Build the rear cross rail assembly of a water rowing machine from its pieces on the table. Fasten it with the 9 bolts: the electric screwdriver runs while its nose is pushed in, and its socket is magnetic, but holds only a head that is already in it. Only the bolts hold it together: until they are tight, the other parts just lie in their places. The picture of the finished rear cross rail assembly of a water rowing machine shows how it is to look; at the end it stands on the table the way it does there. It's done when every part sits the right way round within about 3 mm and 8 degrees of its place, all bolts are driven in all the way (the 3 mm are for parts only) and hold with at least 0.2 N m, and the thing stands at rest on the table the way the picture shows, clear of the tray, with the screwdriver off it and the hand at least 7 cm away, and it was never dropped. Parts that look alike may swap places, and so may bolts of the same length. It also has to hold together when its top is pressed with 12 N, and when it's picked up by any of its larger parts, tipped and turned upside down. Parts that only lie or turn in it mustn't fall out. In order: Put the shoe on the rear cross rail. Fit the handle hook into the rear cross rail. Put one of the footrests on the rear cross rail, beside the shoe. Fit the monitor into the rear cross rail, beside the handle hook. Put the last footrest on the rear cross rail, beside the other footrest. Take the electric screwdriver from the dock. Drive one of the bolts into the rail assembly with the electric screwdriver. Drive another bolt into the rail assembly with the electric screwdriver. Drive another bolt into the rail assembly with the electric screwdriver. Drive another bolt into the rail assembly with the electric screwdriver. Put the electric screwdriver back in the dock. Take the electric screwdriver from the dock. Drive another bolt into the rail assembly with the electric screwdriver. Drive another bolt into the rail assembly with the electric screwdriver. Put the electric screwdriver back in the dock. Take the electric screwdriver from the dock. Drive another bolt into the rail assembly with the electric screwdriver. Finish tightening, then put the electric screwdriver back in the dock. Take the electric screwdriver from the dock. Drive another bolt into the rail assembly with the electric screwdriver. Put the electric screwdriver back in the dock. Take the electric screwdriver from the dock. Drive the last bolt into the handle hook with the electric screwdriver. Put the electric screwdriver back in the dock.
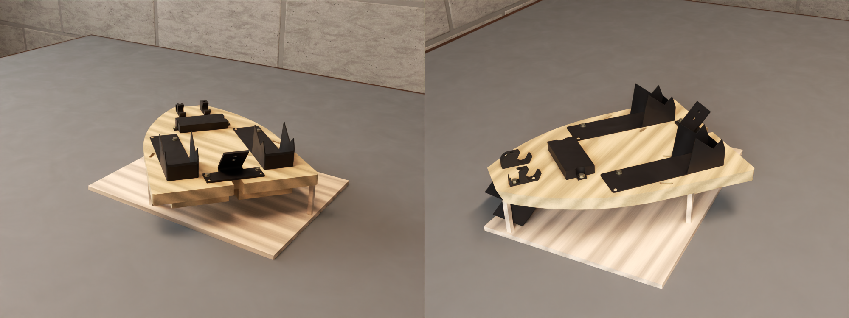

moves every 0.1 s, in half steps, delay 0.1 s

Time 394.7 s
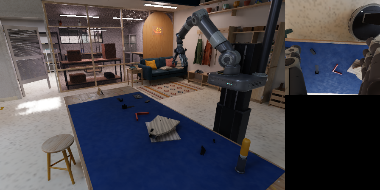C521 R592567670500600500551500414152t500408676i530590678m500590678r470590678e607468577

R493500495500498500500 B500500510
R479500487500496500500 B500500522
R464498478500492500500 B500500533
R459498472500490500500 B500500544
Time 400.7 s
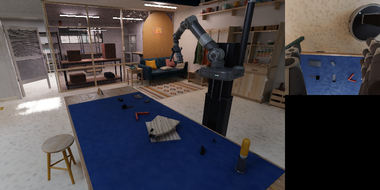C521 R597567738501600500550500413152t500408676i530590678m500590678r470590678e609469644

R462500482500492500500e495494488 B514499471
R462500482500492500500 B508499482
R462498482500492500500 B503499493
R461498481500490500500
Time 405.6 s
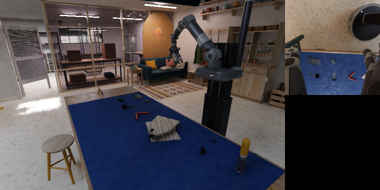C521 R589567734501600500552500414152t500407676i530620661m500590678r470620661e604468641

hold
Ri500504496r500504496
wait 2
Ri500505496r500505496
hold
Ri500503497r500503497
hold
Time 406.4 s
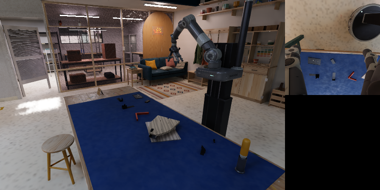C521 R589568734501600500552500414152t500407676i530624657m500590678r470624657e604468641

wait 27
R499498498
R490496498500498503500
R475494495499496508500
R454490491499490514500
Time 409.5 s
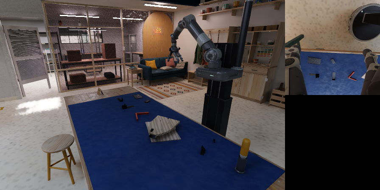C521 R588567733500600500552500415152t500407676i530625656m500590678r470625656e604468641

R436486488500486518500
R420482485501482523500
R414480483500480526500
R412478482500478526500
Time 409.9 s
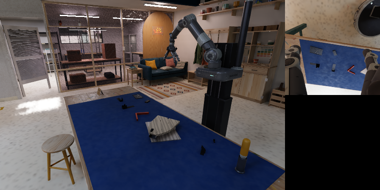C521 R571564730484599499562509422152t500407676i530625656m500590678r470625656e605466640

R414476480502478527500
R415472479502478527500
R417470478503476526500
R416472474506476526500e513494500
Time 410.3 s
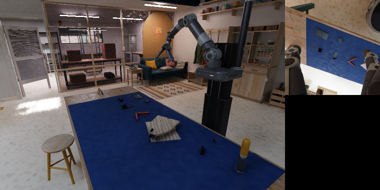C521 R551558726466594496571523434152t500407676i530625656m500590678r470625656e606466639

R415472469506476526500
R419468468506474526500
R419466468508474525500
R422468468509476524500
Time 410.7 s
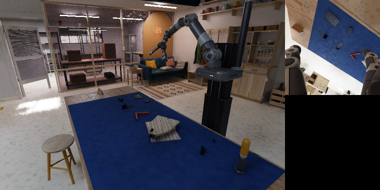C521 R532551719450586492577540450152t500407676i530625656m500590678r470625656e607465639

R424468467509476524500t500504500m500496500
R427468465510474525500t500512500m500488500
R428468463510474525500
R428470461512476524500t500510499m500490499
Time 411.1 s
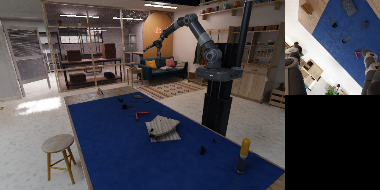C521 R517544712439579488577554467150t500412677i530625656m500585679r470625656e607465639

R430472459512476524500t500508499m500490499
R432470455512476524500t500507500m500489500
R435470455513476523500t500507500m500488500
R436472454513478523500t500507500m500487500e499502506
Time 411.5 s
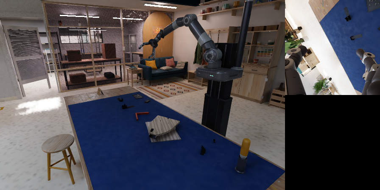C521 R499537702428567481569571490122t500424676i530625656m500569678r470625656e605466639

R439474452513478523500t500507500m500488500
R445474452513478523500t500508500m500488500
R445472449515478524500t500508499m500488500
R444472445515478524500t500509500m500488500
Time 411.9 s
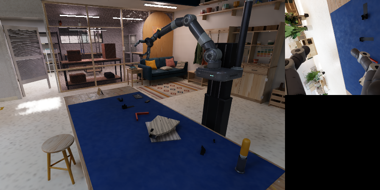C521 R485530691422557474556582510099t500432676i530625656m500555678r470625656e605466639

R446474444516478523500t500509500m500488500
R446476444516478523500t500510500m500488500
R444476442516478523500t500510500m500488500
R449476441516480523500t500510500m500488500
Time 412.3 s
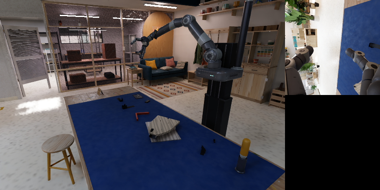C521 R473525678418547467538588530075t500442676i530625656m500540678r470625656e602468639

R455476439516480523500t500510500m500488500
R458480436516480523500t500511500m500488500
R459484435518480524500t500512500m500488500
R458486433518480524500t500512500m500495500
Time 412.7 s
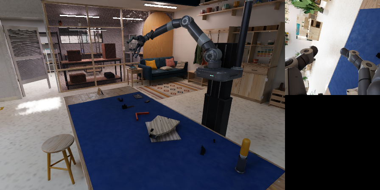C521 R464520666417538460519588544053t500452676i530625656m500528678r470625656e599470639

R460486432518482524500t500512500m500495500
R464488428518482524500t500513500
R466488424518482524500t500513500
R468488423518482524500t500513500
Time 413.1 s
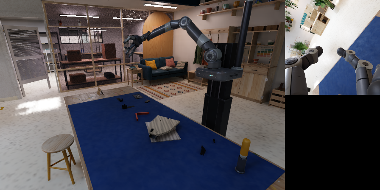C521 R455517650417529452496582558032t500465676i530625656m500521678r470625656e596472639

R470490426518482524500t500503499i500499501m500494498r500499501e485512504
R473494426518484524500t500509496i500494505m500483493r500494505
R476496424518484524500t500515493i500493506m500474488r500493506
R477500418518484524500t500513495i500493506m500481491r500493506
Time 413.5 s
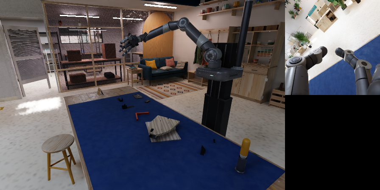C521 R448515634419521445473569567015t500475675i530624658m500514676r470624658e592474639

R477504415518484524500t500508497i500492506m500493497r500492506
R478506417518484524500t500496504i500506495m500518508r500506495
R479506418519484526500
R484508415519484526500t500496503m500515506
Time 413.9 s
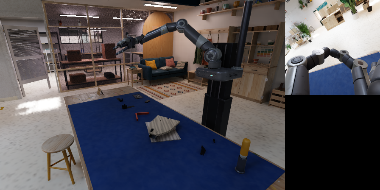C521 R442515615424515437452552570000t500483673i530616664m500504672r470616664e588478637

R487512412519484523500
R488516406519484523500
R489520405519486526500
R492522405519486526500
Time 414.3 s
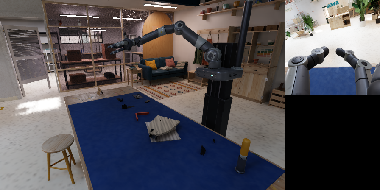C521 R439519592430510429433527569017t500479676i530625657m500519678r470625657e580483634

R496522407518484524500
R500522409518484524500
R501528411519486523500
R506530410518486522500
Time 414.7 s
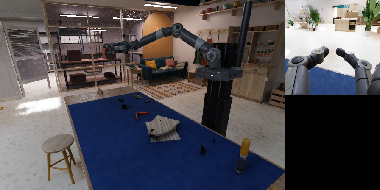C521 R438524571437508422422503563017t500479676i530625657m500519678r470625657e574488630

R507532411518486522500
R508532413518486522500
R511536413517486520500
R515540412517486520500
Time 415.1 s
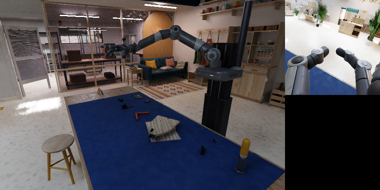C521 R439531551445509417417481553017t500479676i530625657m500519678r470625657e569493625

R520542411517484520500
R522542414517484520500
R523542418515486519500
R527544420515486519500
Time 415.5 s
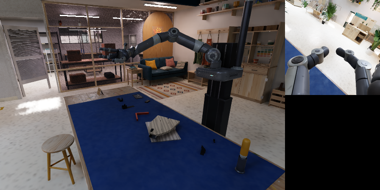C521 R444541532453512412416462539017t500479676i530625657m500519678r470625657e564498620

R528546425515484519500
R531548428515484519500
R534550428514484517500
R538550430514484517500
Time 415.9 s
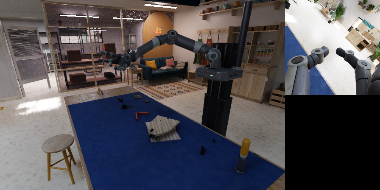C521 R450551515462516409419446524017t500479676i530625657m500519678r470625657e560503614

R538548430515482519500
R540550433515482519500
R543552433514482517500
R547554435513482515500
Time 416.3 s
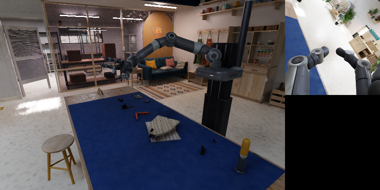C521 R458561501471521407425434509017t500479676i530625657m500519678r470625657e558507609

R550554438513482515500
R550554438513480515500
R548554442514480517500
R551556445514480517500
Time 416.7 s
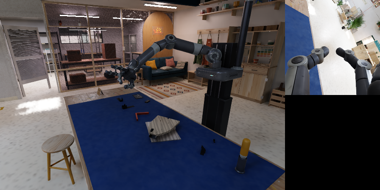C521 R471575485483528406436424489017t500479676i530625657m500519678r470625657e555512600

R556556446513480515500
R560554450511478514500
R562554456511476514500
R564556458511478514500
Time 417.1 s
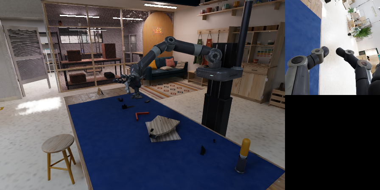C521 R482586474493535406447419474017t500479676i530625657m500519678r470625657e554515595

R559552462511480514500
R538530477506486508500
hold
R500500503500500500500
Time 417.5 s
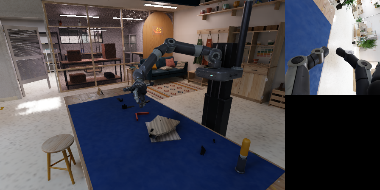C521 R494597466503541409459417461017t500479676i530625657m500519678r470625657e554518589

hold
R502500499
hold
hold
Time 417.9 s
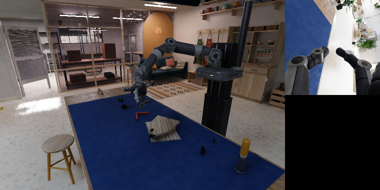C521 R494597467503541409459417462017t500479676i530625657m500519678r470625657e554518589

hold
hold
R503502497501498502500
R527522486505490506500
R554546471507480512500
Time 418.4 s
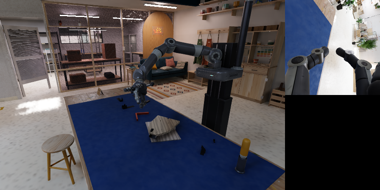C521 R494597467503541409460417461017t500479676i530625657m500519678r470625657e554518589

R570558465509476514500
R573558469509474514500
R572554474509472514500
R573554476509472514500
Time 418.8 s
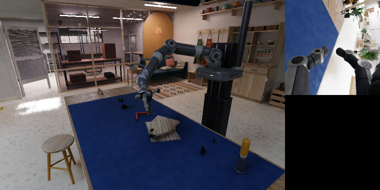C521 R510610459516548414479417449017t500479676i530625657m500519678r470625657e553523581

R572552477509472514500
R573550481509472514500
R575550484509470514500
R579552489507468512500
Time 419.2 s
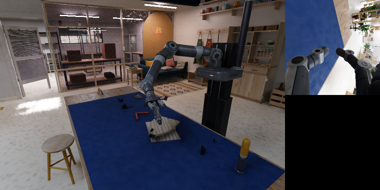C521 R525621455527555421497418442017t500479676i530625657m500519678r470625657e554525575

R580554493507468512500
R580554496507468512500
R580548499505468512500
R578546503505468512500
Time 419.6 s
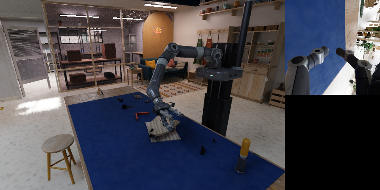C521 R543633453539562432520422440017t500479676i530625657m500519678r470625657e556528567

R573544507506466511500
R573544510506466511500
R570542512503466510500
R567540515503466510500
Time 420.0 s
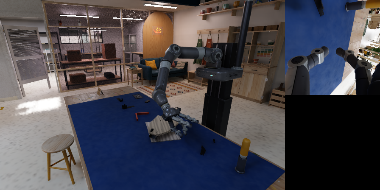C521 R562644455550569448544427447017t500479676i530625657m500519678r470625657e558531558

R563538520505466509500
R565536522504466507500
R559536518502470509500
R550534513502476506500
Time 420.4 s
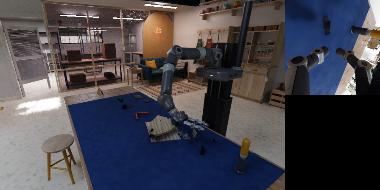C521 R577653460557573463561432459017t500479676i530625657m500519678r470625657e561532552

R539528507503482503500
R525522502503490503500
R514514499501496502500
R507508499
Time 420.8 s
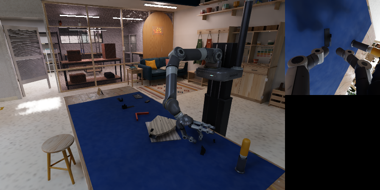C521 R584659461559576471567434466017t500479676i530625657m500519678r470625657e563535547

Re504498492
R502500499
hold
hold
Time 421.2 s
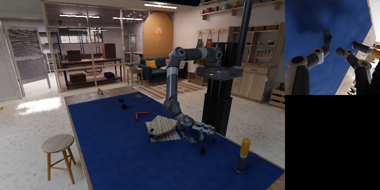C521 R585660461559575471567434466017t500479676i530625657m500519678r470625657e563535546

hold
hold
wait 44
R500502500
R504506499
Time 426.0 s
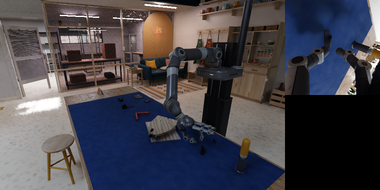C521 R585660461559575471567434466017t500479676i530625657m500519678r470625657e563535546

R509514498
R515524496
R519530492498500501500
R521530491
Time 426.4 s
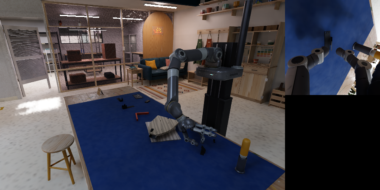C521 R588665460559575471567434466017t500479676i530625657m500519678r470625657e564539545

R519524492
R515520493
R511514494
R507508499
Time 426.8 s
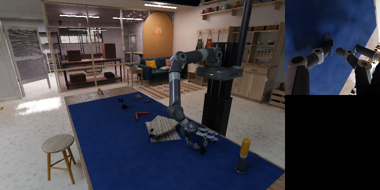C521 R591669458558576470568434466017t500479676i530625657m500519678r470625657e565542543

R504504502
hold
R500500500
hold
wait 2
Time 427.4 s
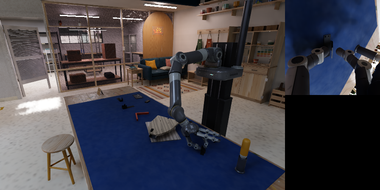C521 R592670458558576470568435466017t500479676i530625657m500519678r470625657e565543543

R500500500
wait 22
Rt500505500m500495500
hold
Rm500495500
Rt500501500m500498499
Rt500504499i500497503m500493498r500497502
Rt500507498i500493506m500489496r500493506
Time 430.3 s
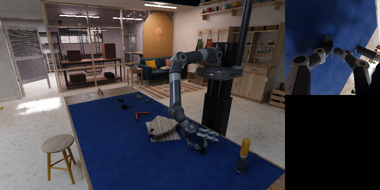C521 R592670458558576470568435466007t500483676i530625657m500514678r470625657e565543543

Rt500505498i500493506m500492497r500493506
Rt500506498i500492506m500492497r500492506
R500500500i500492506r500492506
Ri500492506r500492506
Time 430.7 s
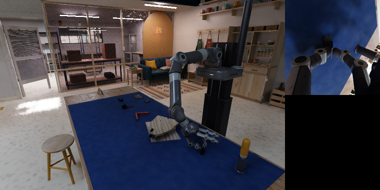C521 R592670458558576470568435466000t500487675i530615665m500508676r470615665e565543543

Rt500505498i500492505m500493497r500492505
Ri500492505m500492497r500492505
Ri500492505r500492505
Ri500492505r500492505
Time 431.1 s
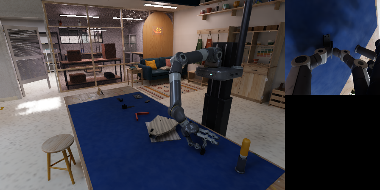C521 R592670458558576470568435466000t500487675i530606671m500508676r470605671e565543543

Rt500506498r500493504
hold
Ri500499500
Rr500498501
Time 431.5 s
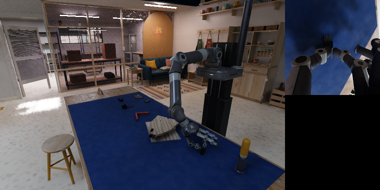C521 R592670458558576470568434466000t500487675i530600675m500508676r470599675e565543543

Ri500499500
Ri500497501
Rr500499500
Ri500496501
Rr500499500
Rr500498501
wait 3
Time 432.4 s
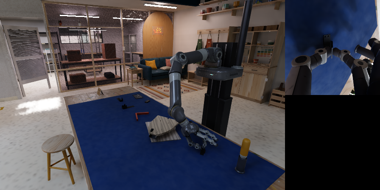C521 R592670458558576470568434466000t500487675i530594676m500508676r470595677e565543543

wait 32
Rt500507497m500489495
R500498500t500509497m500486494
R500492500
R498482501t500509496
R498474504499504498500
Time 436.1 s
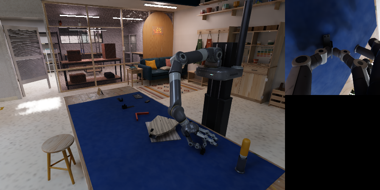C521 R592668458558576470568435466000t500487675i530594676m500508677r470595677e565541543

R492466512499510498500m500486493
R483462520500518500500t500509496
R474464532500526500500
R470468543502532499500
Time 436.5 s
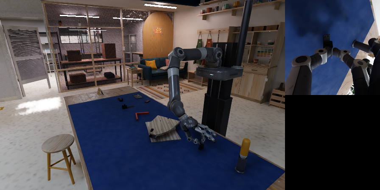C521 R589661461555575464564434460000t500488675i530594676m500508676r470595677e562535548

R465472552502534499500
R462476557499534498500
R461478563499536498500
R460478567500536500500
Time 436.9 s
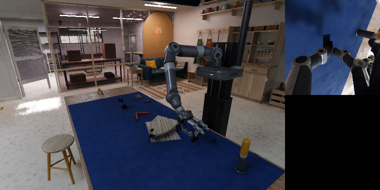C521 R580655475542575449548434442000t500488675i530594676m500508676r470595677e555525571

R458476568500536500500
R459478573500536500500
R460478574500534500500
R463478575500534500500
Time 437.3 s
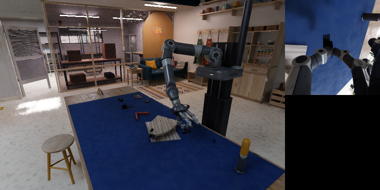C521 R570650491526576440531434431000t500488675i530594676m500508676r470595677e553520594

R464482576500536500500
R466486578500536500500
R466488578500536500500
R466488575500536500500
